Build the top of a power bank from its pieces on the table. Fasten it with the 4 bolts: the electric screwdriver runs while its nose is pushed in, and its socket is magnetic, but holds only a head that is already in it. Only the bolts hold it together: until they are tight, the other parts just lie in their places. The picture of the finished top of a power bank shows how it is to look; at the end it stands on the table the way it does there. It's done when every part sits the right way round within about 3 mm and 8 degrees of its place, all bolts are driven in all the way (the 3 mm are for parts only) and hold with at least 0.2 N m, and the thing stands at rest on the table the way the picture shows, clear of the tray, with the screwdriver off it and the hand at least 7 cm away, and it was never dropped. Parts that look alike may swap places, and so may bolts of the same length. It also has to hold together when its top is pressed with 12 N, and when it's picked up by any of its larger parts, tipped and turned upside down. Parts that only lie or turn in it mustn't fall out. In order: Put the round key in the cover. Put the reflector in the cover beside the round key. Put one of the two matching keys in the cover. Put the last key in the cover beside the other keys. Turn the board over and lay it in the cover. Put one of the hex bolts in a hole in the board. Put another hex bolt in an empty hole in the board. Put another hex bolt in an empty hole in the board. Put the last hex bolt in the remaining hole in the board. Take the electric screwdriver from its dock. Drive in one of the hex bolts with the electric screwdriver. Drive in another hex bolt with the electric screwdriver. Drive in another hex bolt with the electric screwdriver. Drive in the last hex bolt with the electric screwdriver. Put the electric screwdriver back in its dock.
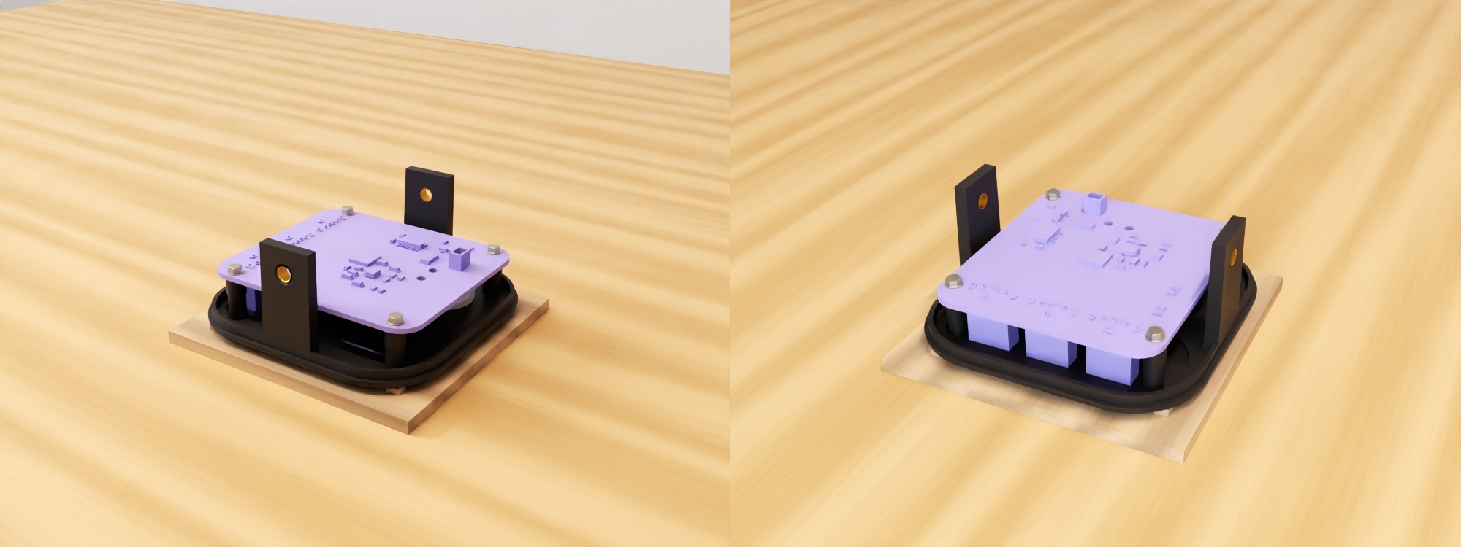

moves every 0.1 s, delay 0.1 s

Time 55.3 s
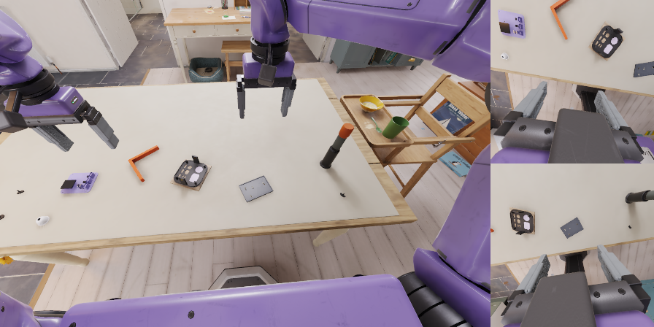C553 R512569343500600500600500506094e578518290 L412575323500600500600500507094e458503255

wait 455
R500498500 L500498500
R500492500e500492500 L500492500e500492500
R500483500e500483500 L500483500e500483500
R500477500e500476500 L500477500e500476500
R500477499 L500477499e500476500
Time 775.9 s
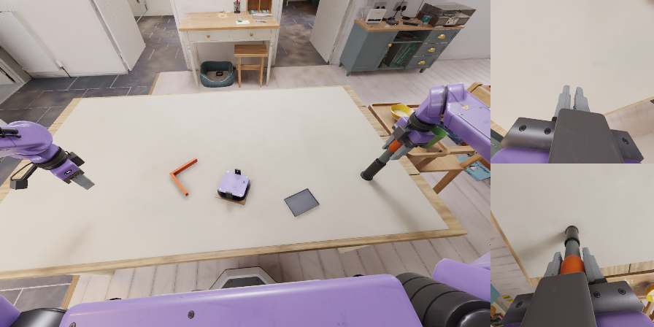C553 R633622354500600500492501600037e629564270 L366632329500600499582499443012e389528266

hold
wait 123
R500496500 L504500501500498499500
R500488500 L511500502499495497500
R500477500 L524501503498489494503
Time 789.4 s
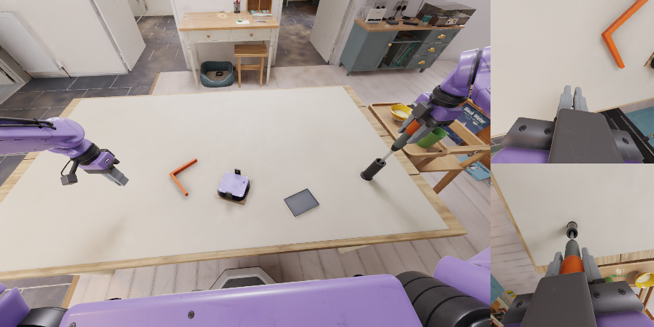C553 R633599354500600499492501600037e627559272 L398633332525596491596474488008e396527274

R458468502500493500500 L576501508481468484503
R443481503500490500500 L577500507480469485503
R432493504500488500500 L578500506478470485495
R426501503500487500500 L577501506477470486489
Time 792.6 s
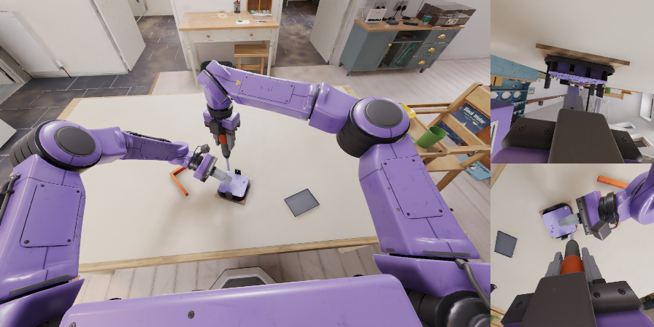C553 R485610354500600500410500543037e559555314 L488646341584547474529501596000e419558304

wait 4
R500499499
hold
hold
hold
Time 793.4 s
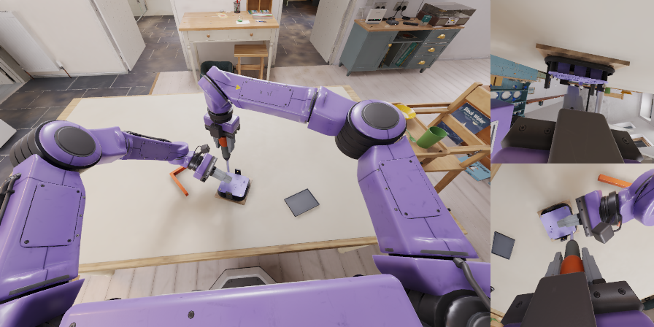C553 R485612354500600500410500543037e559556314 L488646341584547474529501596000e419558304

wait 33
L500501500
L499502503500499500500
L498504504
L499505503
L499505502
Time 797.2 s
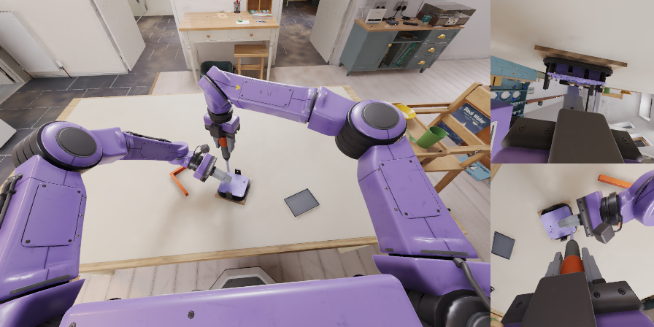C553 R485612354500600500410500543037e559556314 L487646342585547474529501596000e419559304

L500505500
L500504500
hold
L500502500
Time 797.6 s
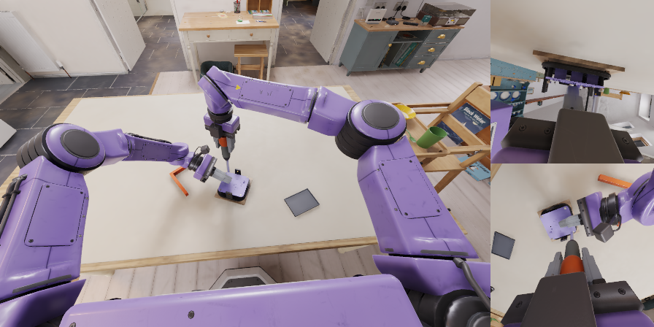C553 R485612354500600500410500543037e559556314 L487648342585547474529501596000e420560304

hold
L500501500
L500501499
L500502499
hold
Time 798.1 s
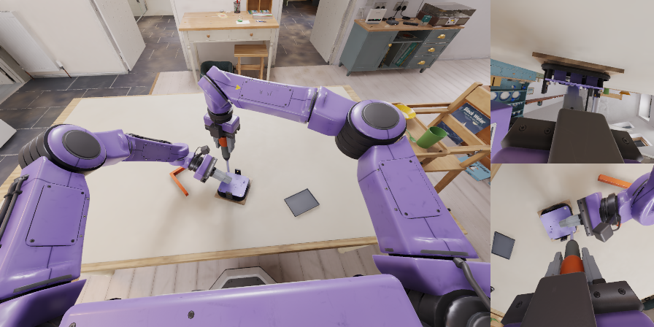C553 R485612354500600500410500543037e559556314 L487648342585547474529501596000e420560304

L500502500
hold
L500501500
L500502499
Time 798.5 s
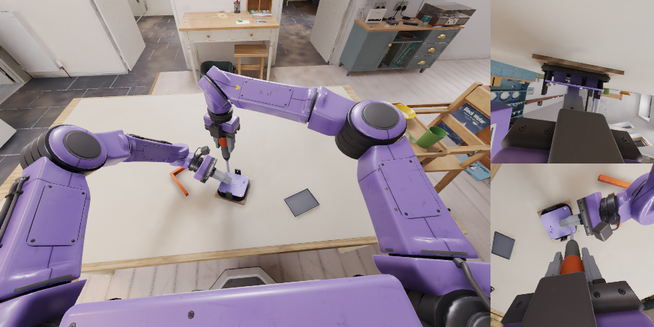C553 R485612354500600500410500543037e559556314 L487649343585547475529501596000e420561304

hold
hold
hold
L500502500
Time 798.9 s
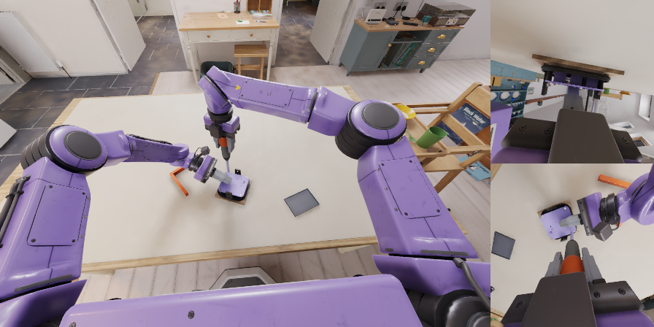C553 R485612354500600500410500543037e559556315 L487649343585547475529500596000e420561305

hold
hold
hold
Le486509497
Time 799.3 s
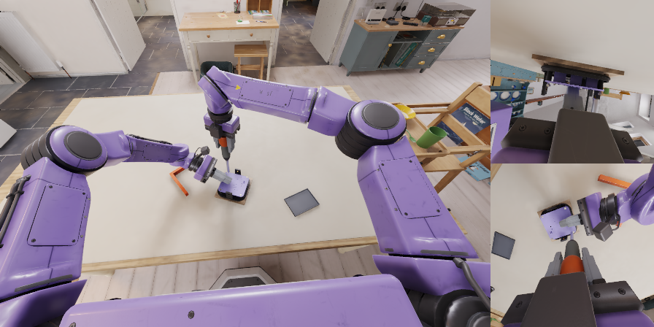C553 R485612354500600500410500543037e559556315 L487649343585547475529500596000e420561305

L500503500
hold
L499503500
hold
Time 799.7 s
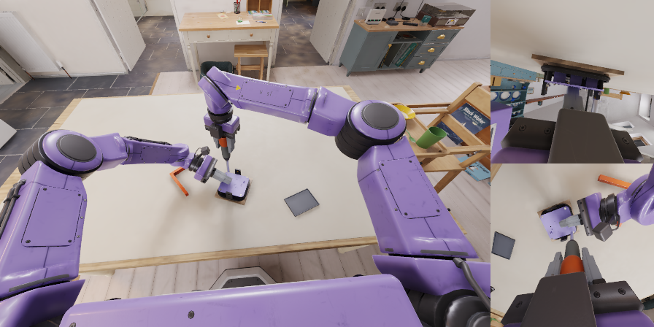C553 R485612354500600500410500543037e559557315 L487649343585546475529500596000e416564304

hold
hold
hold
hold
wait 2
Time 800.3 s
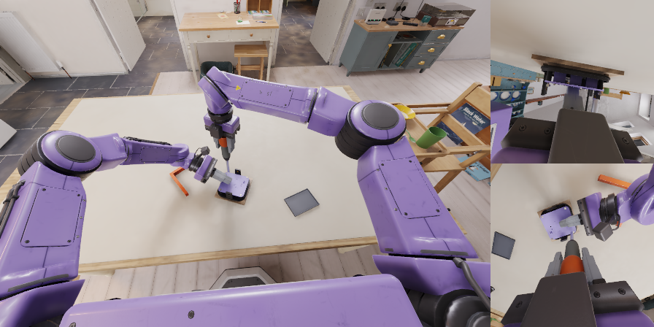C553 R485612354500600500410500543037e559557315 L487649343585546475529500596000e416564304

hold
hold
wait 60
R498501502
R497504504
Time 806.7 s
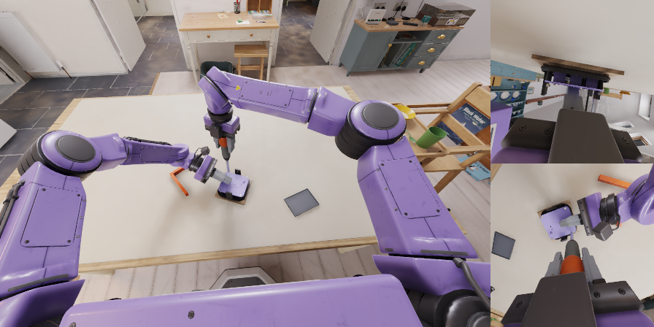C553 R485612354500600500410500543037e559557315 L487649343585546475529500596000e416564304

R497507504
R498508503
R499509501
R500509500
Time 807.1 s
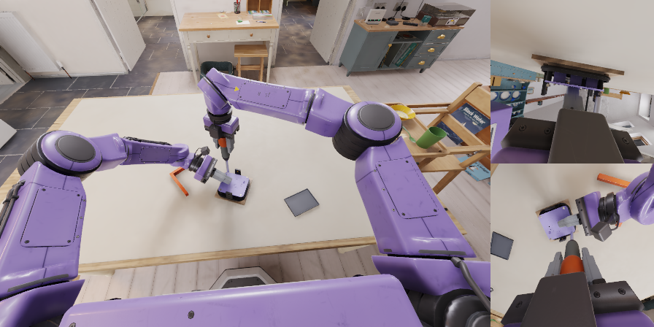C553 R484614355500600500410500543037e558558315 L487649343585546475529500596000e416564304

R500510500
R500509500
hold
R500505501
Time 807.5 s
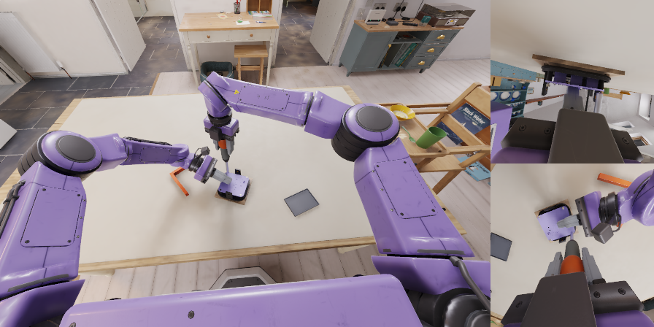C552 R484616355500600500410500543037e558559315 L487649343585546475529500596000e416564304

L500504501
R500505500
hold
R500506499
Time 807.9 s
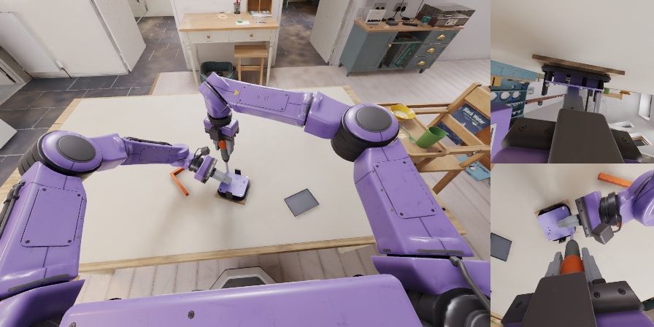C552 R484616355500600501410500543037e558559315 L487649343585546475529500596000e416564304

R500506499
R500506498
hold
hold
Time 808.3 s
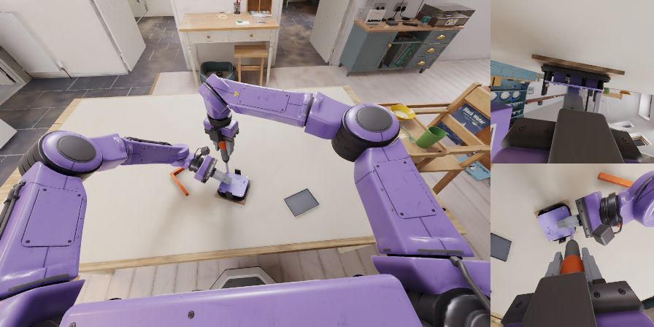C552 R484616355500600501410499543037e558559315 L487649343585546475529500596000e416564304

R500506500
R500506501
hold
R500506502
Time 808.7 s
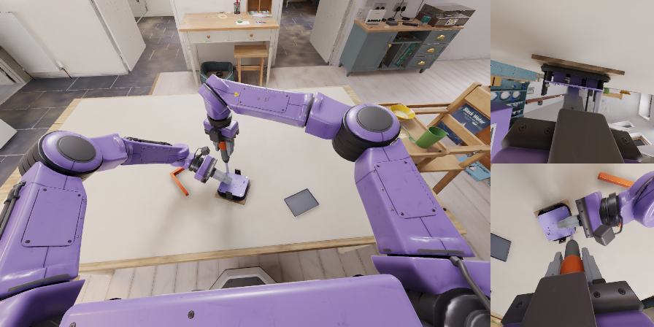C552 R484616355500600502410499543037e558559315 L487649343585546475529500596000e416564304

hold
hold
R500506501
hold
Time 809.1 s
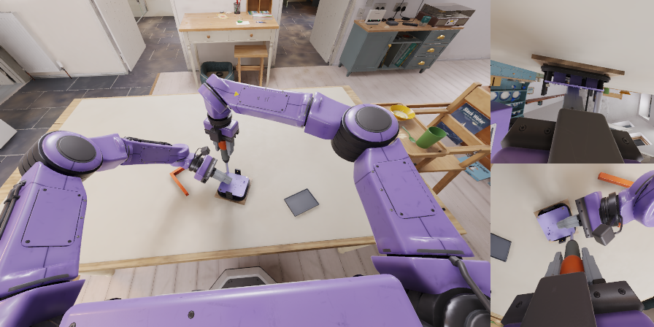C552 R484616355500600501410500543037e558559316 L487649343585546475529500596000e416564304

hold
R500506501
hold
R500506501
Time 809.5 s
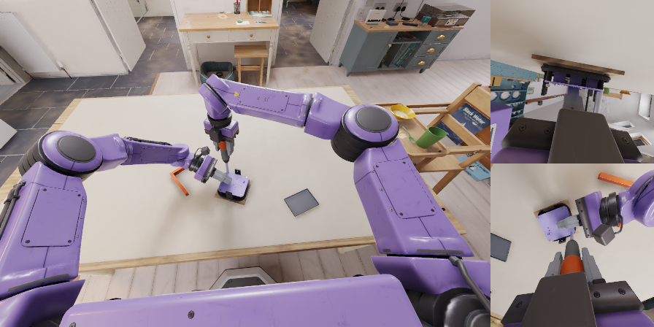C552 R484616355500600501410500543037e558559315 L487649343585546475529500596000e416564304

hold
R500507501
hold
R500506500
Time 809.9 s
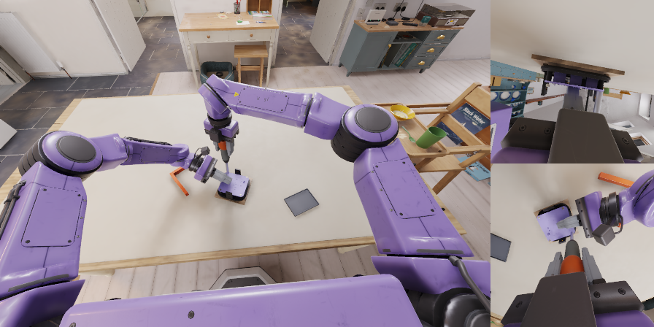C552 R484617355500600501410500543037e558559316 L487649343585546475529500596000e416564304

hold
hold
hold
R500507501
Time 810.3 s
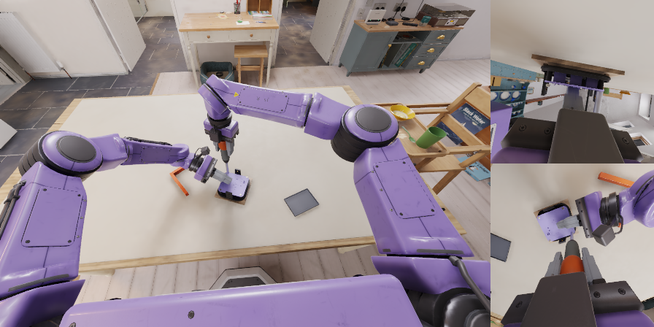C552 R484617355500600501410500543037e558559316 L487649343585546475529500596000e416564304

hold
R500506501
hold
hold
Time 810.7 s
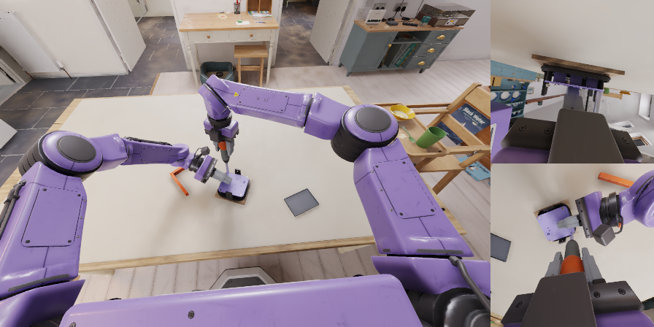C552 R484617355500600501410500543037e558559316 L487649343585546475529500596000e416564304

hold
R500507501
hold
hold
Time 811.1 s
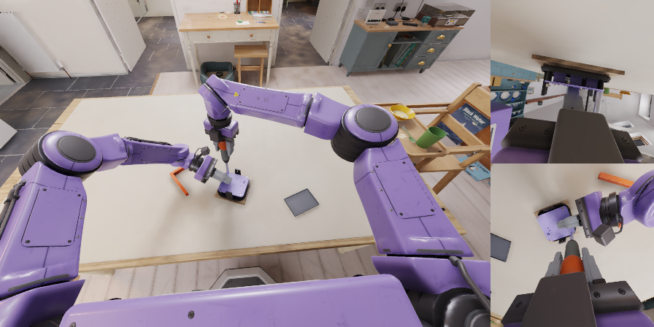C552 R484617355500600501410500543037e558559316 L487649343585546475529500596000e416564304

hold
hold
hold
hold
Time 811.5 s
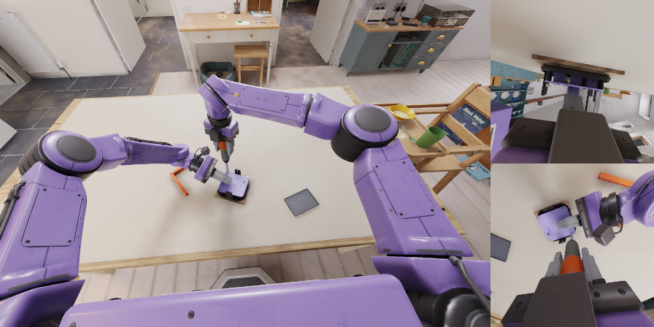C552 R484617355500600501410500543037e558559316 L487649343585546475529500596000e416564304

Re499496499
hold
hold
hold
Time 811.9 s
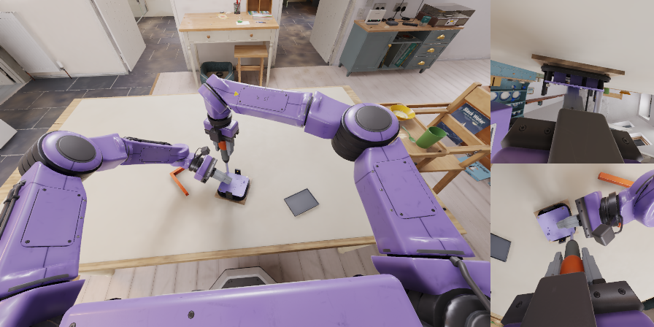C552 R484616355500600501410500543037e558558315 L487649343585546475529500596000e416564304

hold
hold
hold
hold
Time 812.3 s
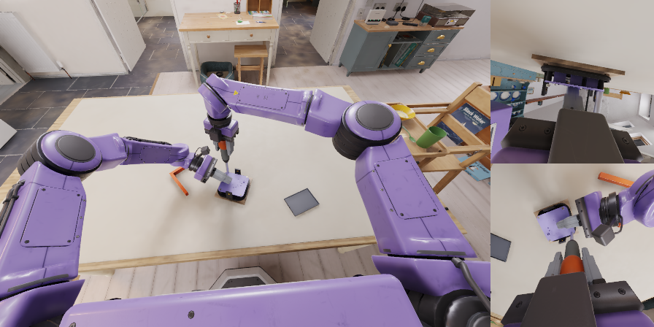C552 R484616355500600501410500543037e558557315 L487649343585546475529500596000e416564304

hold
hold
hold
hold
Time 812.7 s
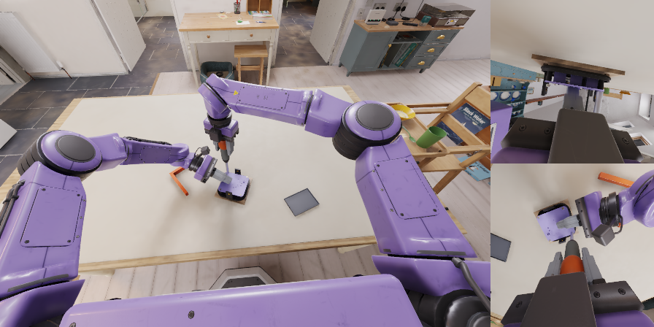C552 R484616355500600501410500543037e558557315 L487649343585546475529500596000e416564304

hold
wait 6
R500505501
R501499500
R501491499
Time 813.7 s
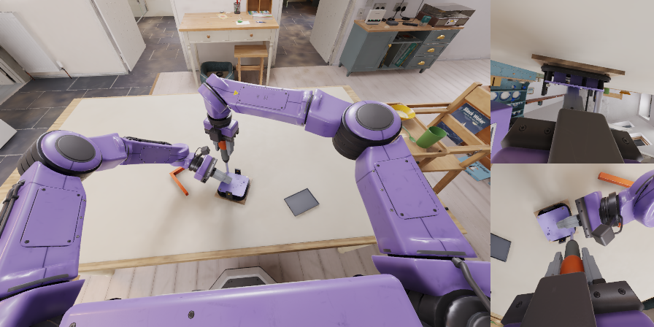C552 R484616355500600501410500543037e558557315 L487649343585546475529500596000e416564304

R504483497
R510478495
R524479489
R538485484 L500503498
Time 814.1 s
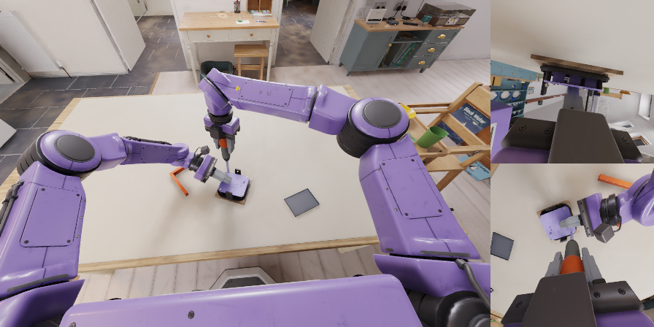C553 R486611353500600500410500543037e561554314 L487649343585546475529500596000e416563304

R548493484
R551498487
R541503492
R528506496499500499500
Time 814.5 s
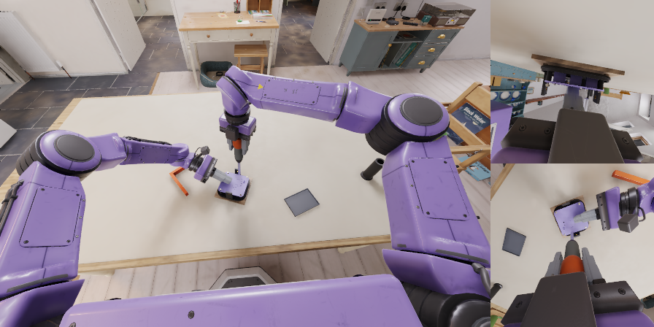C553 R500610349500600501410499543037e575552312 L487649343585546475529500596000e416563304

R515507499
L499504500
hold
hold
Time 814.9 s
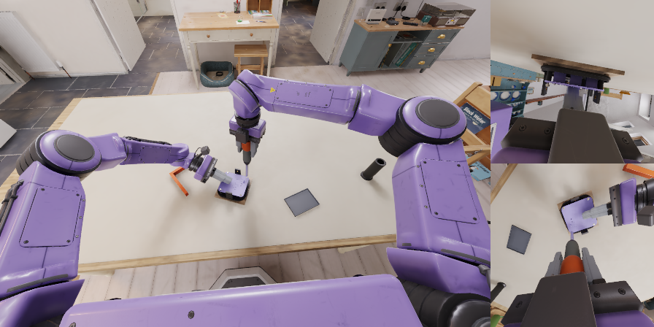C553 R504611348501600500410501543037e579553312 L487649343585546475529500596000e416563304

hold
hold
hold
hold
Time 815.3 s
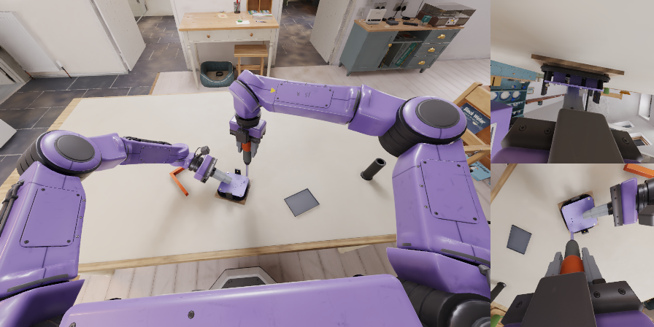C553 R504611348501600500410501543037e579553312 L487649343585546475529500596000e416563304

hold
hold
hold
hold
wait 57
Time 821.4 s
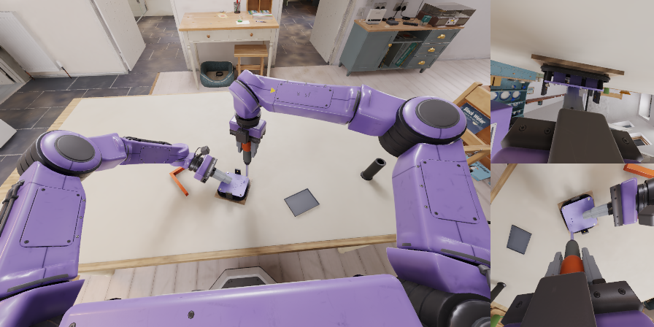C553 R504611348501600500410501543037e579553312 L487649343585546475529500596000e416563304

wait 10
R500501500
R499503501
R499506501
R499508501
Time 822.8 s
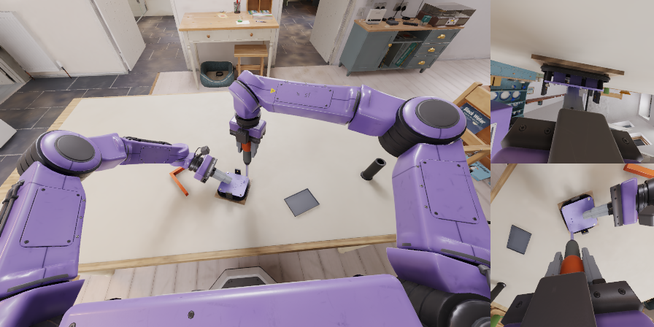C553 R504612348500600500410500543037e579553312 L487649343585546475529500596000e416563304

R500509501
R500509500
R500509500
R500510500 L500503500
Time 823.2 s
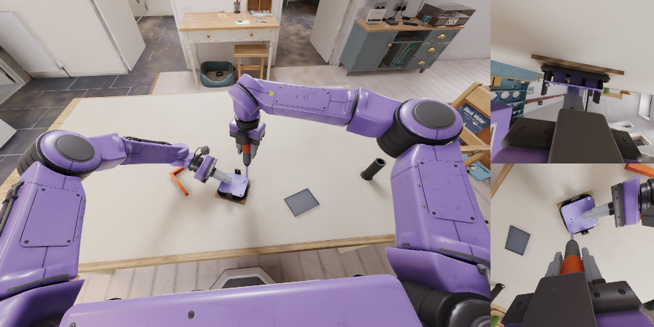C552 R503614349501600500410500543037e579554312 L487649343585546475529500596000e416563304

R500507501
L500504500
hold
R500505501
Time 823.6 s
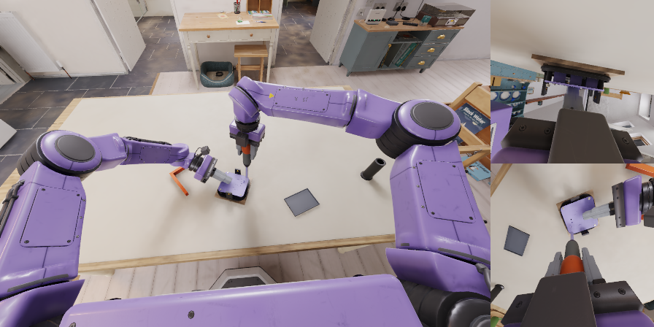C552 R503615349500600500410500543037e579555312 L487649343585546475529500596000e416563304

R499506501 L499504500
hold
R498506502
hold
